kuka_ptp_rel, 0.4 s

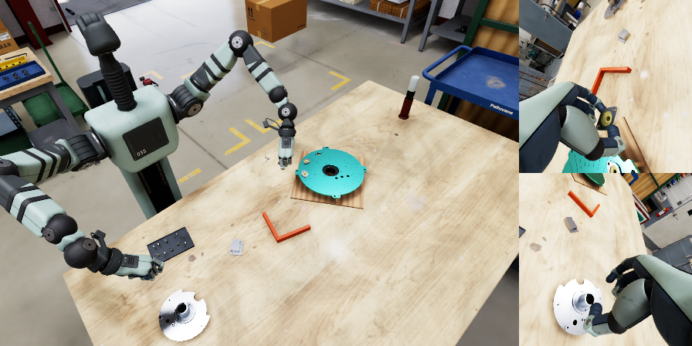R joints 138 41 28 90 18 -39 -83, 550 -237 177, 0 0 -100, 51 86 0, 22, tips 13 15 90, 14 64 92, 5 37 62, -8 34 55. L joints 159 44 -17 107 -6 -30 -81, 456 361 118, 0 1 -100, -69 73 0, 13, tips 14 -21 91, 14 -56 91, 5 -38 54, -9 -35 48. Torso joints 631. Base. Camera 1095 -223 983, -56 41 -72, 65 76 -7

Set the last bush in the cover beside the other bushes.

R: GRIP(22.6)
L: PTP_REL {A1 0.66, A2 4.89, A3 -6.21, A4 -9.39, A5 -0.61, A6 -3.24, A7 1.22}
L: GRIP(0.0)
